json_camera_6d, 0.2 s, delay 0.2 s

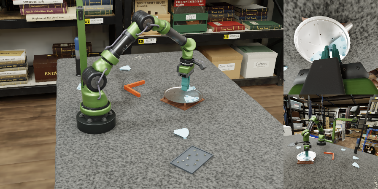R 217 -35 1739, -1 90 43, 44 -38 81, 13. Camera 1534, 1 -90 -43
{"arm": {"position": [0.217, -0.035, 1.739], "rotation": [-0.897, -0.199, 0.395, 0.442, -0.380, 0.813], "gripper": 0.013}}

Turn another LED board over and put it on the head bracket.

{"arm": {"position": [0.217, -0.029, 1.741], "rotation": [-0.897, -0.199, 0.395, 0.442, -0.380, 0.813], "gripper": 0.010}}
